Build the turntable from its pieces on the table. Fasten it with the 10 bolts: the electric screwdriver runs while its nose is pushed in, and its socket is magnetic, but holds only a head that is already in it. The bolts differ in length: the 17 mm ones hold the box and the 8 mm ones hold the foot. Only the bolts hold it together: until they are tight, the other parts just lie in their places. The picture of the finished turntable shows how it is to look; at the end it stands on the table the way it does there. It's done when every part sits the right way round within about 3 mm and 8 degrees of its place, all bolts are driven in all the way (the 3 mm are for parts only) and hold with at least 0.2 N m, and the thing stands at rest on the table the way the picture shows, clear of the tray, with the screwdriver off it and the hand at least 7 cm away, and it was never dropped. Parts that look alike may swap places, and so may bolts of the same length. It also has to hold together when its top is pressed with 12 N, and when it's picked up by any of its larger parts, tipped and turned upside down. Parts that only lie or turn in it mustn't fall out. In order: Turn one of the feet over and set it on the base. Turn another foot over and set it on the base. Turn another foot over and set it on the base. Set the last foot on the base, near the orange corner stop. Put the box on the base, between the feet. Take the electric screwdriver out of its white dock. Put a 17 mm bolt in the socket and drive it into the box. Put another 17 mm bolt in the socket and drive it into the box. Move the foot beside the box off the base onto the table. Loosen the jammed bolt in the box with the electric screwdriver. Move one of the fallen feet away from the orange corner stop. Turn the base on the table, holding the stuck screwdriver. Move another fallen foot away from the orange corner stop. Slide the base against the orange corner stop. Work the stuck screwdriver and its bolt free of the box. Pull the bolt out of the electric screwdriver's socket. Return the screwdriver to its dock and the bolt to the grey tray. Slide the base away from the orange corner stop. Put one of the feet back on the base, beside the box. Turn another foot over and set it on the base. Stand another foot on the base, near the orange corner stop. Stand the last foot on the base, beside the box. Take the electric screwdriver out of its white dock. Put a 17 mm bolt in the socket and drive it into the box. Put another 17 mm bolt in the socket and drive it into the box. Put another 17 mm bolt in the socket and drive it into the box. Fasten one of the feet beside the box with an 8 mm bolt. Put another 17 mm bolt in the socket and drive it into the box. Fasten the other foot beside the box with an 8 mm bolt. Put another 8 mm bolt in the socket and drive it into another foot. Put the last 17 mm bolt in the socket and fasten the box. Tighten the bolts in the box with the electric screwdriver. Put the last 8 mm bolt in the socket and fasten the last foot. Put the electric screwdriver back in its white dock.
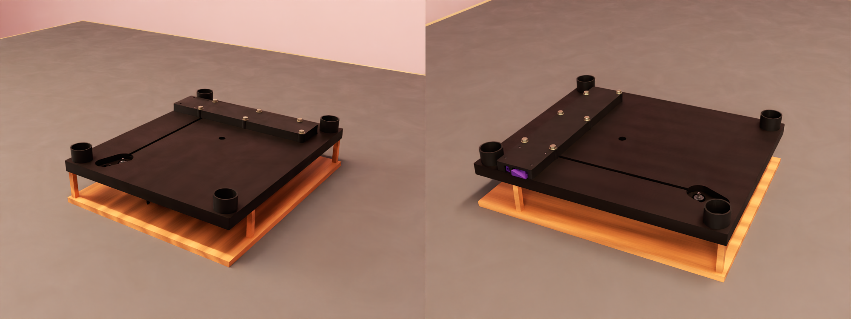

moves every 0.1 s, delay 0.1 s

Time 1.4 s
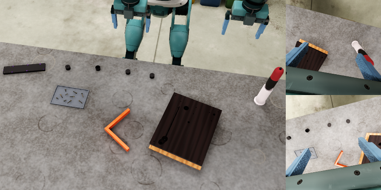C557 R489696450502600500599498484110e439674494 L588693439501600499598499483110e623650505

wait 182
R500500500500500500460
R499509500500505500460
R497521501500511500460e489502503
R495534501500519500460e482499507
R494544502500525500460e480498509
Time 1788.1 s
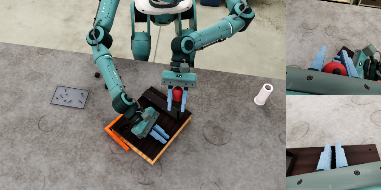C557 R524753363573552455449498414011e458716454 L530712368489560421403511521034e593691458

L488506500
L488505500
L488505500
L488505500
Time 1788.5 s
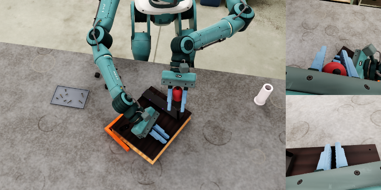C557 R524753363573552455449498414011e458716454 L530712368490560421403511521033e593691458

hold
hold
L488506500
L489505501
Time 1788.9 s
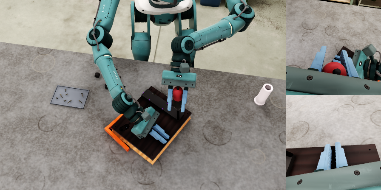C557 R524753363573552455449498414011e458716454 L530712368490560421403511521034e592691458

hold
L488505500
L488506499
L488505500
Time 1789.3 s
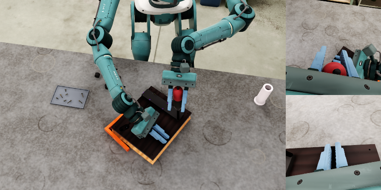C557 R524753363573552455449498414011e458716454 L530712368489560421403511521033e593691458

hold
hold
L489505500
hold
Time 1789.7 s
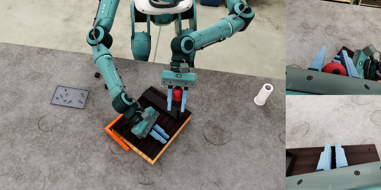C557 R524753363573552455449498414011e458716454 L530712368490560421403511521034e593691458

hold
L488506500
hold
hold
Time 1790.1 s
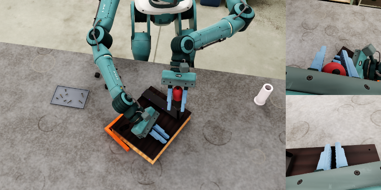C557 R524753363573552455449498414011e458716454 L530712369489560421403511521034e593691458

hold
hold
hold
hold
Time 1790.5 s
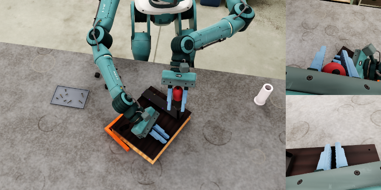C557 R524753363573552455449498414011e458716454 L530712369490560421403511521034e592691458

hold
hold
hold
hold
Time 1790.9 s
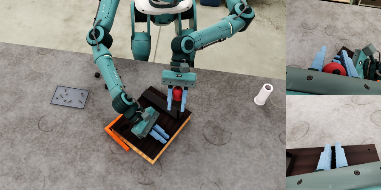C557 R524753363573552455449498414011e458716454 L530712369489560421403510521034e593691458

L488506500501500498500
hold
hold
L489506499
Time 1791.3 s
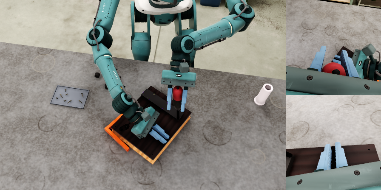C557 R524753363573552455449498414011e458716454 L530712369489560421403511521034e592691458

L489506499
hold
hold
hold
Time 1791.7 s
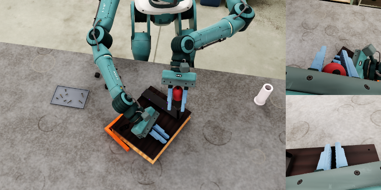C557 R524753363573552455449498414011e458716454 L530712369490560421403511521034e592691458

hold
hold
hold
hold
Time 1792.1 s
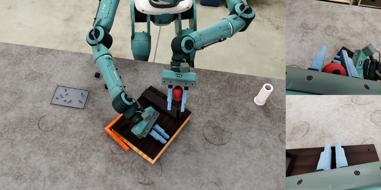C557 R524753363573552455449498414011e458716454 L530712369489560421403510521034e593691458

hold
hold
hold
hold
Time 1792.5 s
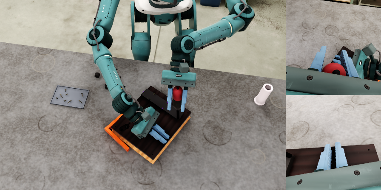C557 R524753363573552455449498414011e458716454 L530712369489560421403511521034e593691458

L489506499
hold
hold
hold
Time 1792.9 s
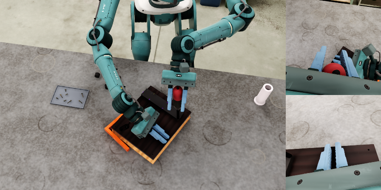C557 R524753363573552455449498414011e458716454 L530712369490561421403511521034e592690458

hold
hold
hold
hold
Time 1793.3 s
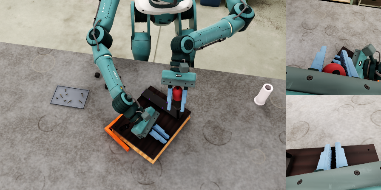C557 R524753363573552455449498414011e458716454 L530712369490560421403511521034e592690458

hold
hold
R495530503
R495529504
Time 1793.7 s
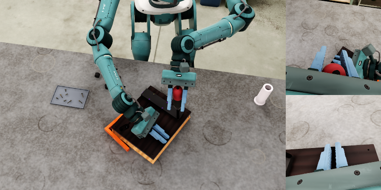C557 R524753363573552455449498414011e458716454 L530712369489560421403511521034e592690458

R494529504
R494529504
hold
hold
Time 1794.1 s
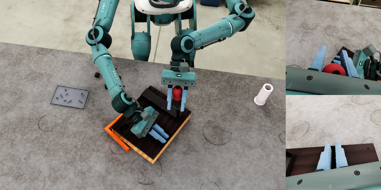C557 R523753363573552455449498414011e457716455 L530712369490560421403511521034e592690458

hold
hold
hold
hold
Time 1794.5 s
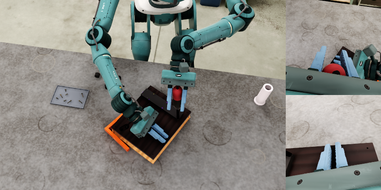C557 R523753363573552455449498414011e456716455 L529712369490561421403511521034e592690458

L490507499
L489506499
hold
L489507499
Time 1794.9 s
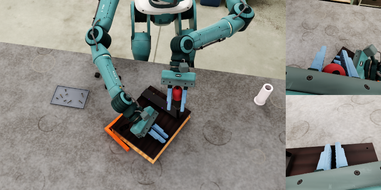C557 R523753363573552455449498414011e456716455 L530711369489560421403511521034e592690458

L489506499500500499500
L488507500
L487507500499500499500
L487507500
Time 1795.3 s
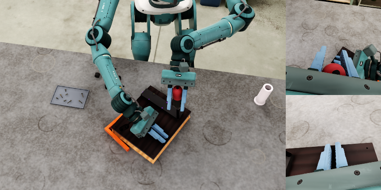C557 R523753363573552455449498414011e456716455 L529711369489559420403511521034e593691458

L487506500500500499500
hold
hold
L487508499
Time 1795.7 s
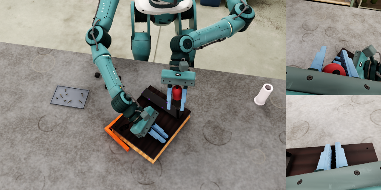C557 R523753363573552455449498414011e456716455 L530711369489558419403511521034e593691458

hold
hold
hold
L485508500
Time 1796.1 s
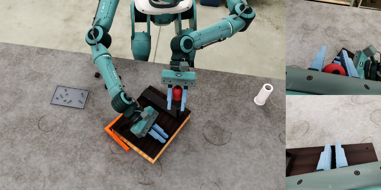C557 R523753363573552455449498414011e456716455 L530711369490558419403511520034e593691458

hold
hold
hold
hold
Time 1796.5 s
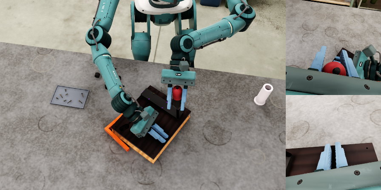C557 R523753364573552455449498414011e456716455 L530711369489558419403511521034e593691458

R499503497500500499500 L499504495501500499500
hold
R500503497501500501500 L500503497500499500500
hold
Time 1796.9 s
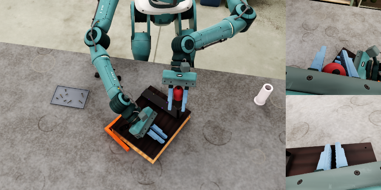C557 R522753363574550455449498414011e456717455 L530711368489559420403511521034e594691458

hold
R500503500
hold
L497503500
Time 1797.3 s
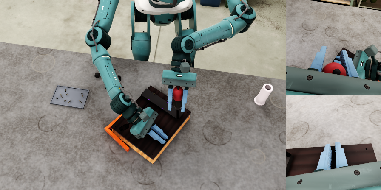C557 R522753363573551455449498414011e456716455 L530711368490559420403511520034e594691458

hold
hold
hold
hold
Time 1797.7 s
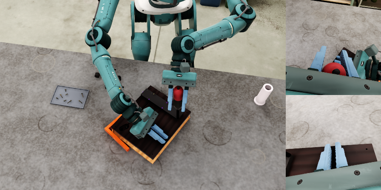C557 R522753363573552455449498414011e456716455 L530712368490559420403511520034e594691458

L497503500499500499500
L496502502
L496502503499500499500
L496501504498500498500
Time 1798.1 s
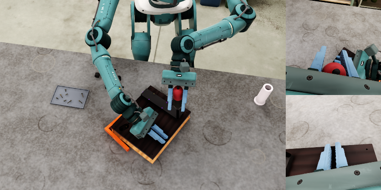C557 R522753363573552455449498414011e456716455 L530711369490558419403511520034e594691458

L494501503
hold
hold
hold
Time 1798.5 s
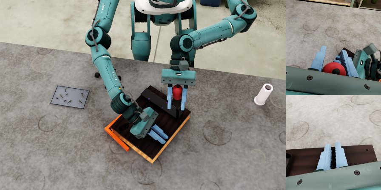C557 R523753363573552455449498414011e456716455 L530711369490558419403512520034e594691458

L495502502
hold
hold
hold
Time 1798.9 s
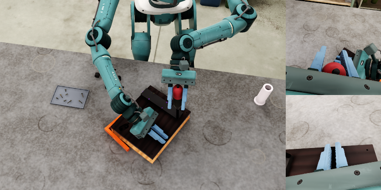C557 R523753363573551455449498414011e456716455 L530711370491558419403512520035e595691458

hold
hold
hold
hold
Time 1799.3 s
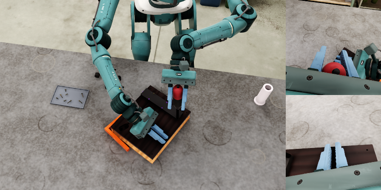C557 R523753363573551455449498414011e456716455 L530711370491558419403512520034e594691458

hold
hold
hold
hold
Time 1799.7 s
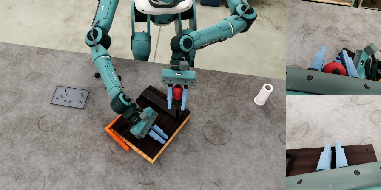C557 R523753363573551455449498414011e456716455 L530711370491558419403512520034e594691458

hold
L494501502
hold
hold
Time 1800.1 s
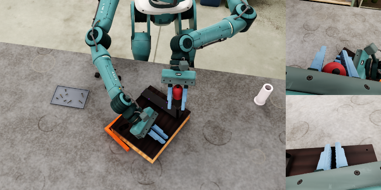C557 R523753363573552455449498414011e456716455 L530711370491558419403513520035e594691458

hold
hold
L493502502
L490503502499500498500
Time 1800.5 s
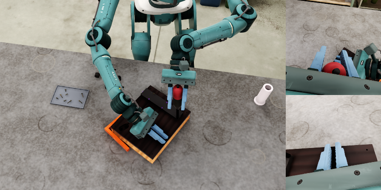C557 R523753363573551455449498414011e456716455 L530711370491558419403512520034e595691458

L489503503
L488503503500500497500
hold
hold
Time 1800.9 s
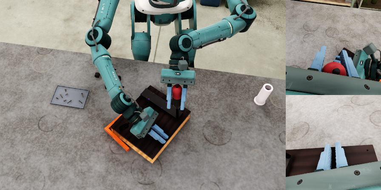C557 R523752363573551455449498414011e456716455 L530711370492557419403514520034e593690458

L489504503500501499500
hold
R499504500
hold
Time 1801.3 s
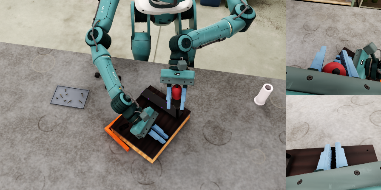C557 R523752363573551455449498414011e456716455 L530711370492558419403514520035e593690458

L489503503
hold
L489505502
L489503503
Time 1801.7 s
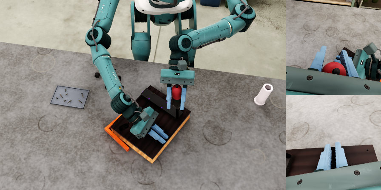C557 R523752363573551455449498414011e456716455 L530712370492558419403514520035e593690458

hold
L488504503
L489503503
hold
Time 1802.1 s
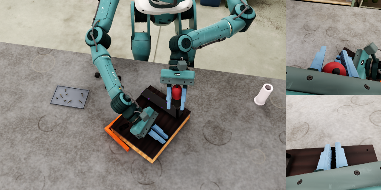C557 R523752363573551455449498414011e456716455 L530712370492558419403514520035e593690458

hold
L490504502
hold
hold
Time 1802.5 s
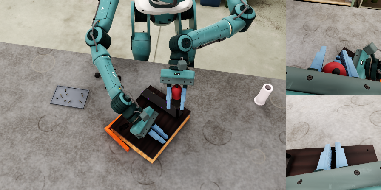C557 R523752363573551455449498414011e456716455 L529711370492558419403514520034e593690458

L489503503
hold
hold
hold
